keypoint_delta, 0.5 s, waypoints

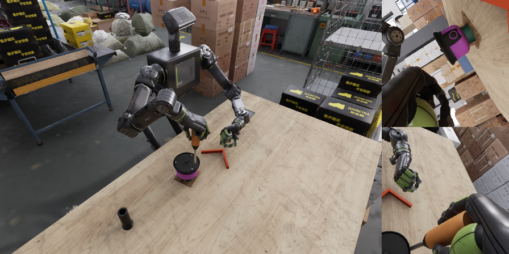R 16 573 628, 1 100 3, 99 -1 13, 28, tips 14 24 124, 24 67 125, 6 67 125, -10 43 56, -21 41 51. L 187 742 734, 3 14 -99, 100 2 4, 0, tips 18 -39 105, 19 -51 107, 7 -45 64, -10 -42 57, -22 -41 52. Base. Camera 884, -1 64 77, 100 1 0

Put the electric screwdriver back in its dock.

R504501497514499503485500499t503521494i498489497m500491497r500500500l501499501 L503502498500499499500499499t501498499i501503498m500500500r500500500l500500500 B501500500
